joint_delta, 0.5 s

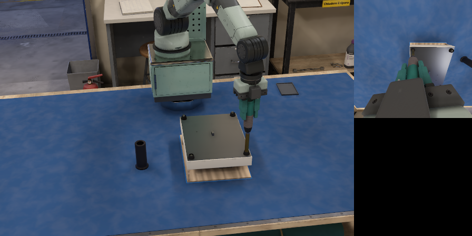R joints -17 48 1 70 -1 62 10, 569 158 251, 0 1 -100, 16 -99 -1, 30. Camera 1823 -196 1024, -85 8 -52, 11 99 -3

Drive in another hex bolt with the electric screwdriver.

R499505500505499490501490
